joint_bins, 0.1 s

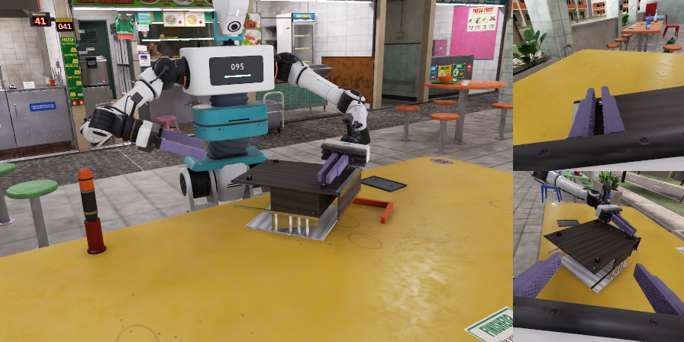R joints 24 54 -10 89 -59 80 -69, 487 -247 238, 20 91 -35, 98 -21 0, 128. L joints 59 32 -73 68 -37 22 -78, 683 30 169, 55 -81 -23, -82 -57 7, 12. Torso joints 355. Base. Camera 1559 -531 500, -88 37 -29, 39 92 -4

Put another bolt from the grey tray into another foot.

128 128 128 128 128 128 128 255 132 134 123 135 126 126 134 24 128 128 128 128
